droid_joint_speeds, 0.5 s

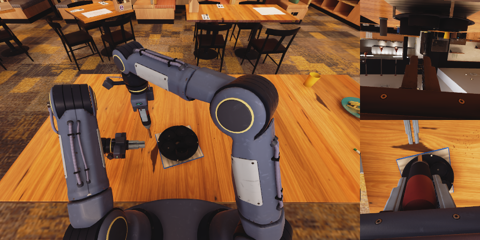R joints -47 48 2 61 -15 87 -49, 429 137 308, 0 2 -100, 99 17 0, 37. L joints 2 54 -44 110 75 96 10, 407 181 114, 18 -95 -24, 98 19 0, 6. Torso joints 480. Base. Head 0 50. Camera 50 2 729, 64 0 -77, 0 -100 0

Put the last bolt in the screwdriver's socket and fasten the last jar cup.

[0.34, -0.11, -0.04, 0.08, -0.05, -0.06, -0.36, 0.99, -0.05, -0.05, -0.26, -0.28, -0.34, -0.06, 0.12, 0.91, 0.002, 0.000, 0.000, 0.000, 0.00, 0.00]
